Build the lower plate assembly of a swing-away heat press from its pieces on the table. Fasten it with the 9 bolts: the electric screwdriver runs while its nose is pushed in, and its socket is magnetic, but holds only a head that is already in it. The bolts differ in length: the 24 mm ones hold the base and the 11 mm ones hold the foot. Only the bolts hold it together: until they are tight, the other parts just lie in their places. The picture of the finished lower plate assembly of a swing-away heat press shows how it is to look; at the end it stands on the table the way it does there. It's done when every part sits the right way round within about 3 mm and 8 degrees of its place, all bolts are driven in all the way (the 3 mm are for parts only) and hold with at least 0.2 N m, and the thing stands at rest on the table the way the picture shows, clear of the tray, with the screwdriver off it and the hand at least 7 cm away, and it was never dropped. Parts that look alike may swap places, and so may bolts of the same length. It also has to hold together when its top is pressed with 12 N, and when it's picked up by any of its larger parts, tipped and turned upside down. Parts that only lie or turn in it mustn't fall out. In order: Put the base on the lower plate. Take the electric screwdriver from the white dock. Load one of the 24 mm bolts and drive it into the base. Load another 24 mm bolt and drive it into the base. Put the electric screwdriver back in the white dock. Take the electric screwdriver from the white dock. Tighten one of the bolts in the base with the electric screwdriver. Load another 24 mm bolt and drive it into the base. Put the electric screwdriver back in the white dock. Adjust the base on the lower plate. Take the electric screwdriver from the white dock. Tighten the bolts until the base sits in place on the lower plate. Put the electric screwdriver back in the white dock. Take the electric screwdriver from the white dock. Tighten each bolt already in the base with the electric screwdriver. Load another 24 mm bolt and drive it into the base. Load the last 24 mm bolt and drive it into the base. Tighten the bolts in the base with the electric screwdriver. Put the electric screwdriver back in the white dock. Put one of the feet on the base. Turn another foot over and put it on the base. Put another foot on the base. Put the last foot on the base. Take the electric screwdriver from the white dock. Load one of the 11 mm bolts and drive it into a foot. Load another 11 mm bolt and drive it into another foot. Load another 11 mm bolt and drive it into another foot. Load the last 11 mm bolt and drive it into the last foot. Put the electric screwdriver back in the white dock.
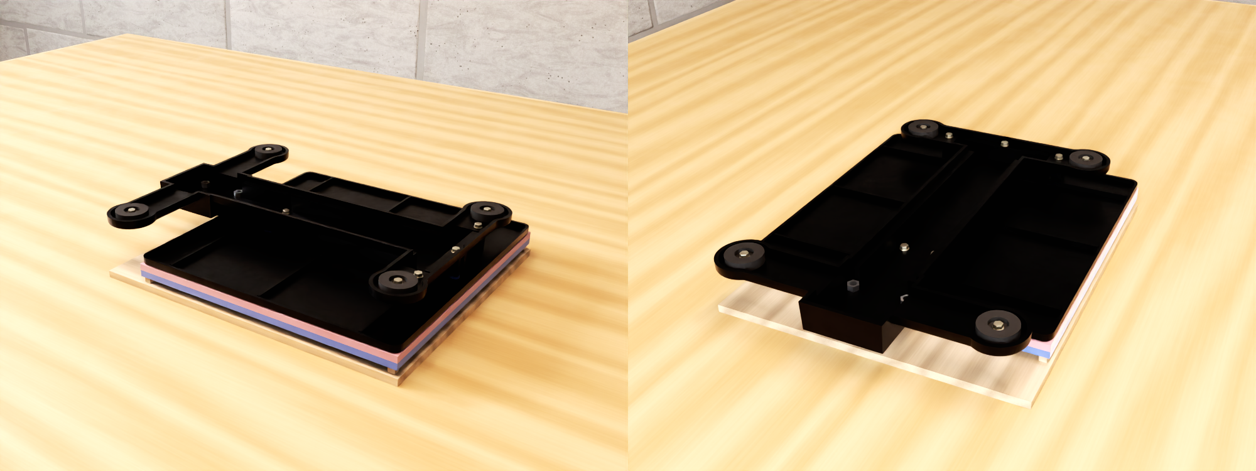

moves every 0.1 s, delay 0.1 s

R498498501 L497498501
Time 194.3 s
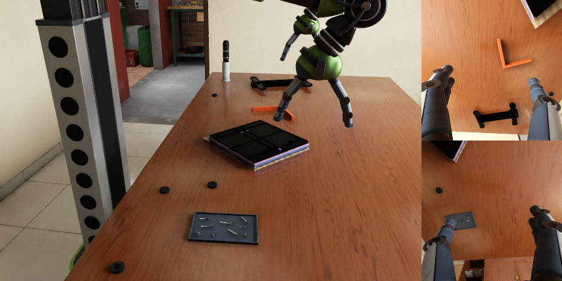C525 R552570431500600500598500482126t500425646i512574647m488574647e493485458 L583570582499600500402499518126t500575645i512426647m488426647e519483586

hold
hold
L498499500
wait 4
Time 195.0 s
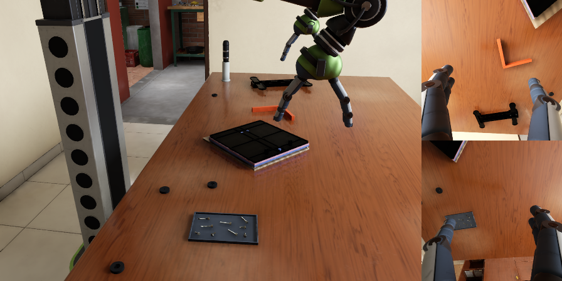C525 R552570431500600500598500482126t500425646i512574647m488574647e493485458 L583570582499600500402499518126t500575645i512426647m488426647e520483586

L497498501
hold
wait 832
B500502498
B498510488
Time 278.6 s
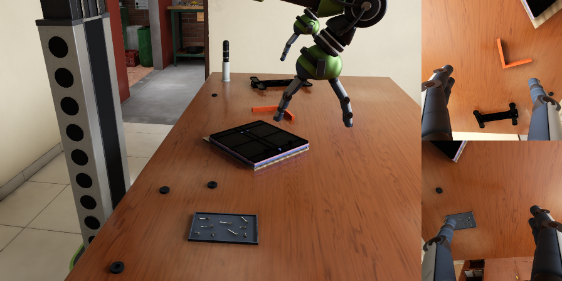C525 R552570431500600500598500482126t500425646i512574647m488574647e493485458 L583570582499600500402499518126t500575645i512426647m488426647e520483586

B495523474
B492536458
B491547446
R497496506 B490556437
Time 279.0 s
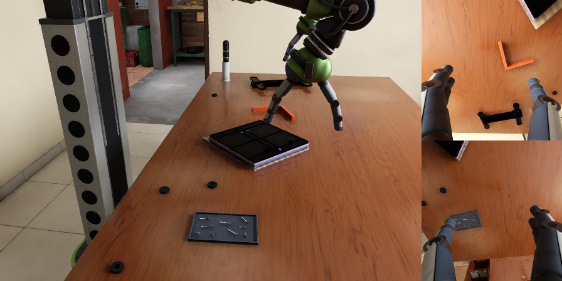C525 R542571429500600500596501474126t500425646i512574647m488574647e483486464 L586570577499600501404499527126t500575645i512426647m488426647e524483588

B489561431
B489562429
B490559431
B491553438
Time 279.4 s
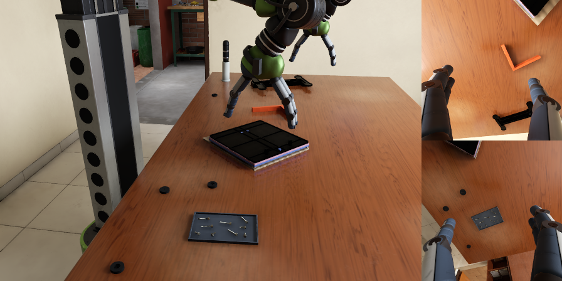C525 R518570434500600500589500455126t500425646i512574647m488574647e468485478 L590570570500600500411500545126t500575645i512426647m488426647e532483592

B492544448
B493534461
B495521475
hold
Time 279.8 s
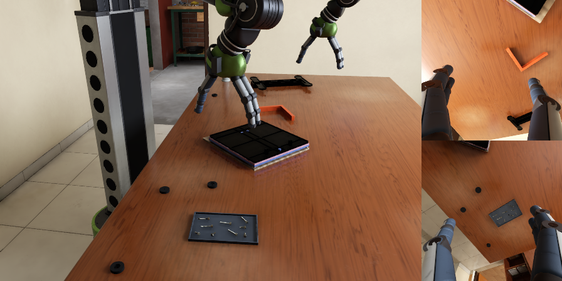C525 R503570439500600500582500443126t500425646i512574647m488574647e460485487 L593570563499600500418499557126t500575645i512426647m488426647e538483593

hold
hold
hold
hold
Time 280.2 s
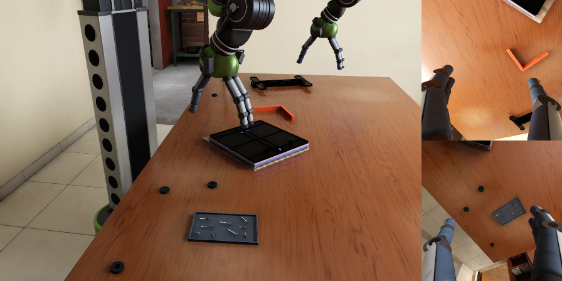C525 R501570438500600500582500442126t500425646i512574647m488574647e459485487 L593570561500600501418499558126t500575645i512426647m488426647e538483592

hold
hold
hold
hold
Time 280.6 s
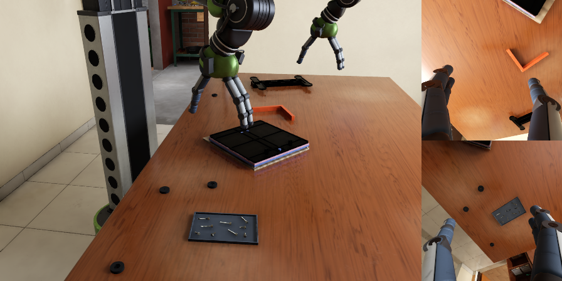C525 R501570438500600500582500442126t500425646i512574647m488574647e459485488 L593570562500600500418499558126t500575645i512426647m488426647e537483593

hold
hold
hold
hold
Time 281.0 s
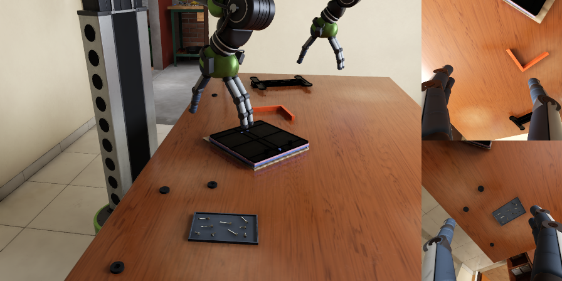C525 R501570438500600500582500442126t500425646i512574647m488574647e459485488 L593570562500600501418499558126t500575645i512426647m488426647e537483593

hold
hold
hold
hold
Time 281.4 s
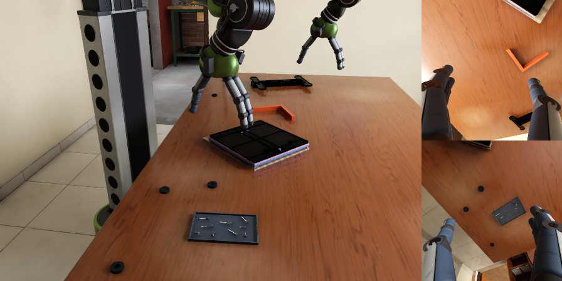C525 R501570438500600500582500442126t500425646i512574647m488574647e459485488 L593570562500600501418499558126t500575645i512426647m488426647e537483593

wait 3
R499503502e503500497 L498503502e503500498
R498511502e503508497 L498511502e503507498
R498520502e503518497 L498520501e503517498
R499529501e503527498 L498529501e503526498
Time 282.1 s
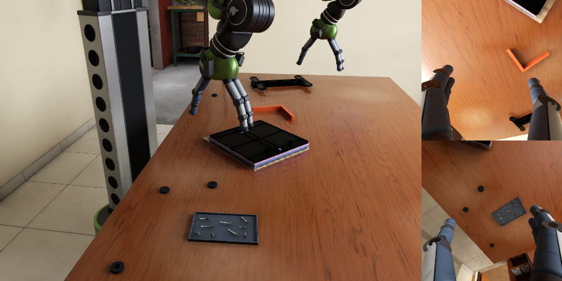C525 R501573438500600500582500442126t500425646i512574647m488574647e459488488 L593573562500600500418499558126t500575645i512426647m488426647e538486593

R499535501e503533498 L498535501e503533498
R499537501e503536497 L498537501e503536498
R499536501e503537497 L499536501e503536498
R499531501e503534497 L499531501e504533498
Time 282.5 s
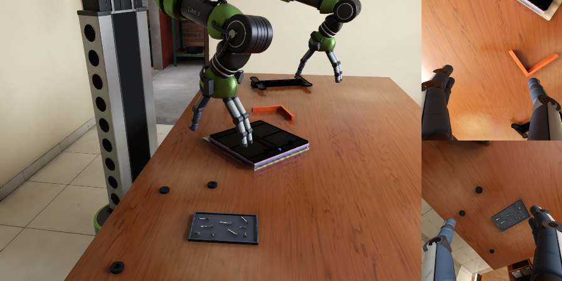C525 R501585438500600499582499442126t500425646i512574647m488574647e459498488 L593585562500600500418500558126t500575645i512426647m488426647e537496593

R499523501e503527497 L499523501e504526498
hold
hold
hold
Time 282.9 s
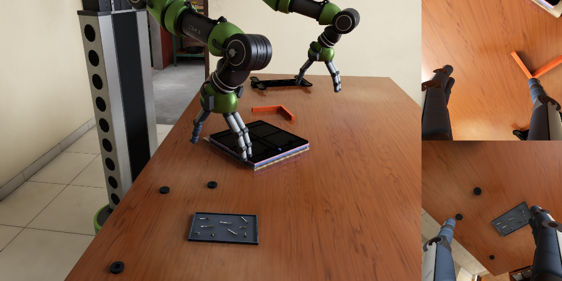C525 R501591438500600500582500442126t500425646i512574647m488574647e459506488 L593591562500600501418499558126t500575645i512426647m488426647e537503593

hold
hold
hold
hold
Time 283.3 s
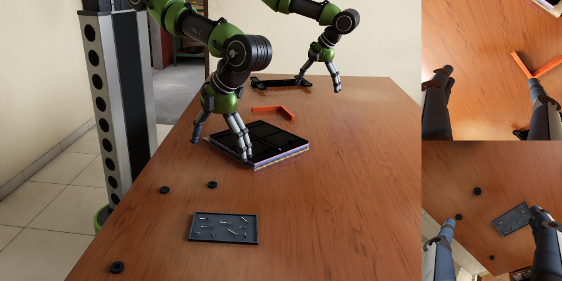C525 R501591438500600500582500442126t500425646i512574647m488574647e459506488 L593591562500600501418499558126t500575645i512426647m488426647e537503593

hold
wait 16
L500499501499500499500
L503500501498500498500
L507502505497502497500
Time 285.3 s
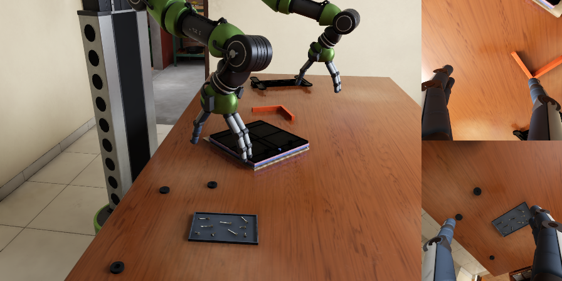C525 R501591438500600500582500442126t500425646i512574647m488574647e459506488 L593591562500600500418500558126t500575645i512426647m488426647e537503593

L511503512497503497500
L516505523496505498500
L519506534495507499500
L521506547495509501500
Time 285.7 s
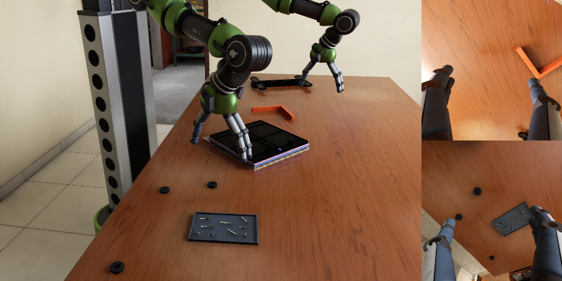C525 R501591438500600500582500442126t500425646i512574647m488574647e459506488 L598593567502600496421504561126t500575645i512426647m488426647e539504596

L520507558495511503500
L519506564494512502500
L517506565494512500500
L514506560494511494500
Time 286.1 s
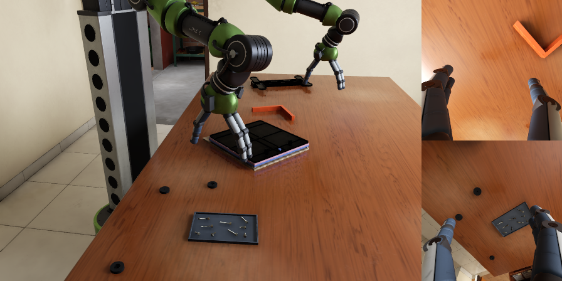C525 R501591438500600500582500442126t500425646i512574647m488574647e459506488 L605595585499599489429507570126t500575645i512426647m488426647e542505606

L512505553494510488500
L509505546494509483500
L507504542495508479500
L507504542496509481500
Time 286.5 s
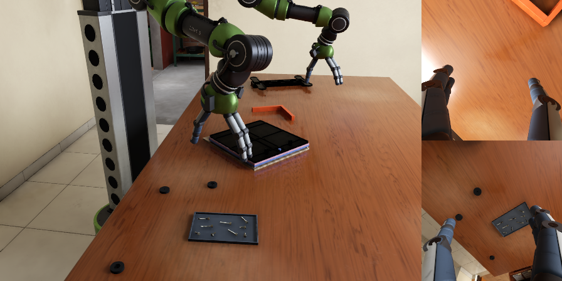C525 R501591438500600500582500442126t500425646i512574647m488574647e459506488 L609597600512598482438522576126t500575645i512426647m488426647e531518616

L508503544498509485500
L507503550501511491500
L505503556503512495500
L497502562505513498500
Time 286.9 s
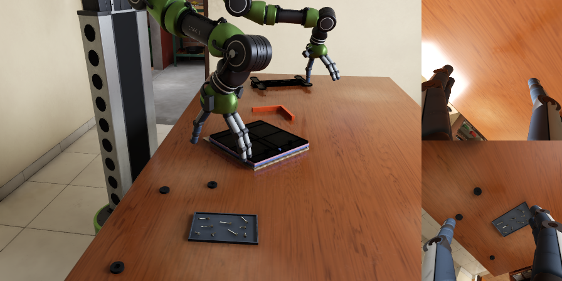C525 R501591438500600500582500442126t500425646i512574647m488574647e460505487 L611598614522595479451529582126t500575645i512426647m488426647e523524623

L490499565506513498500
L481498566506513498500
L476496566507512498500
L472495566508512499500
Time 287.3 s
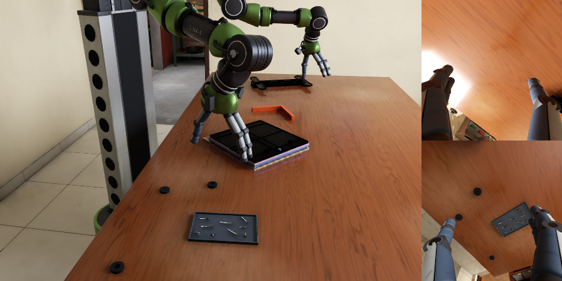C525 R501591438500600500582500442126t500425646i512574647m488574647e460505487 L609598632521596481462526589126t500575645i512426647m488426647e519527628

L470495566508511500500
L470495565509511502500
L471496565509510504500
L471496565510510506500
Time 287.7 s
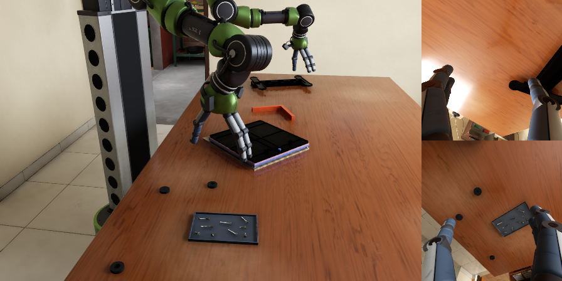C525 R501591438500600500582500442126t500425646i512574647m488574647e460505487 L598597655518598487474517595126t500575645i512426647m488426647e508532634

L472496564510510508500
L472497562509510509500
L475498558508509510500
L478503550507508509500
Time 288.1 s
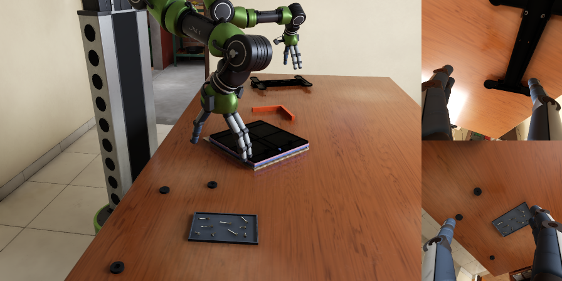C525 R501591438500600500582500442126t500425646i512574647m488574647e460505487 L590596674508600495484506598126t500575645i512426647m488426647e505532638

L482508541506506508500
L487513528504504506500
L491515517
L495513509502501502500
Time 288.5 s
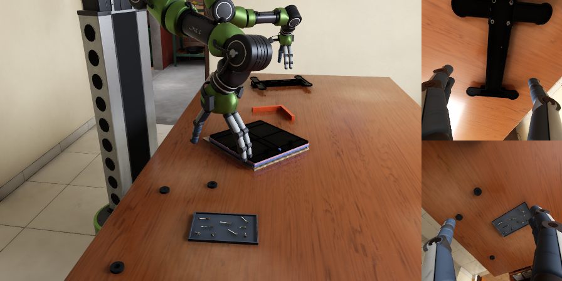C525 R501591438500600500582500442126t500425646i512574647m488574647e460505487 L585600685500600499489501599126t500575645i512426647m488426647e506532640

L497510504
L499506501
L499503500
hold
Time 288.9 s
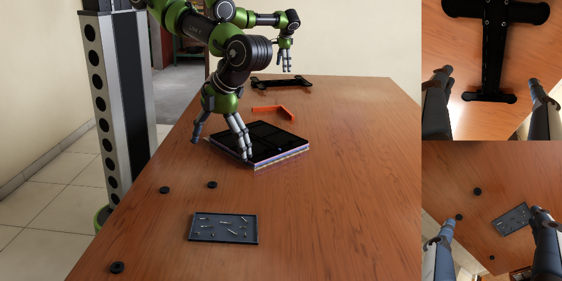C525 R501591438500600500582500442126t500425646i512574647m488574647e460505487 L585602686499600500489500599126t500575645i512426647m488426647e507531641

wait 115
L499500500t500498501i500502501m500502501
L498503500t500490504i500507503m500507503
L497508500t500481505i500515504m500515504
L496515501500499499500t500469505i500524505m500524505
